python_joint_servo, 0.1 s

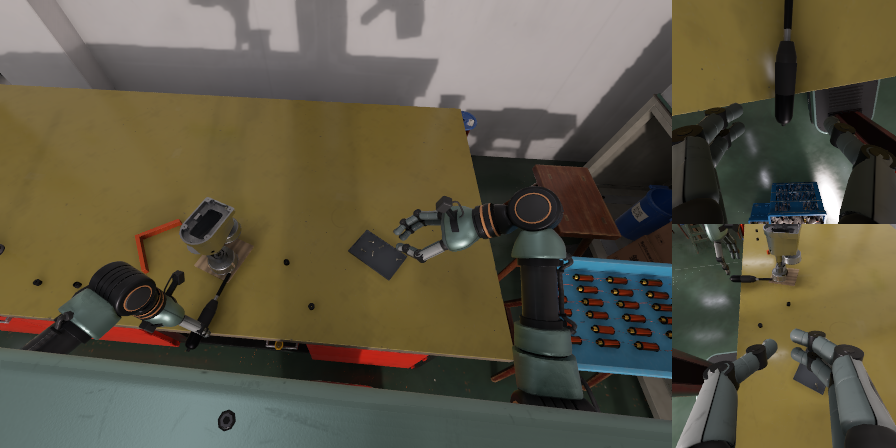R joints 6 11 113 63 -101 28, 439 -102 261, 6 77 -64, 100 -8 0, 14, tips 0 -16 146, 12 15 146, -12 15 146. L joints -34 49 122 40 -79 101, 264 372 93, 0 0 -100, -22 -98 0, 89, tips 0 54 146, 12 -53 146, -12 -53 146. Torso joints 811. Base. Camera 121 8 799, 54 5 -84, 10 -100 0
right.servo_j([0.098, 0.197, 1.967, 1.099, -1.757, 0.483])
right.gripper.move(0.014)
right.move_thumb(0.000, -0.016, 0.146)
right.move_index(0.012, 0.015, 0.146)
right.move_middle(-0.012, 0.015, 0.146)
left.servo_j([-0.597, 0.854, 2.131, 0.690, -1.382, 1.770])
left.gripper.move(0.089)
left.move_thumb(0.000, 0.054, 0.146)
left.move_index(0.012, -0.053, 0.146)
left.move_middle(-0.012, -0.053, 0.146)
torso.move(0.811)
base.move(0.000, 0.000, 0.000)

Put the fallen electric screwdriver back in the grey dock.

right.move_thumb(0.000, -0.016, 0.145)
right.move_index(0.012, 0.015, 0.147)
right.move_middle(-0.012, 0.015, 0.147)
left.servo_j([-0.596, 0.848, 2.128, 0.686, -1.384, 1.766])
left.move_thumb(0.000, 0.053, 0.146)
left.move_index(0.012, -0.052, 0.146)
